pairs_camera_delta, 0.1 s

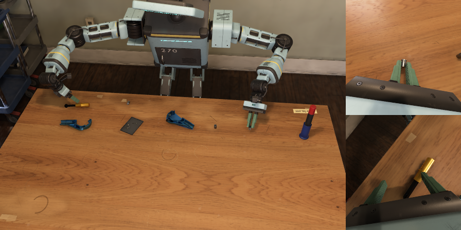R -577 -106 2084, 38 41 83, 68 49 -55, 92. L 406 54 1890, -21 98 2, -83 -19 52, 13. Base. Camera 2157, -3 -72 -69

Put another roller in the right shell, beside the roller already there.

L: position x=-46 y=-12 z=+8 rotation rx=-3.8 ry=+18.1 rz=+2.2 grip=-13
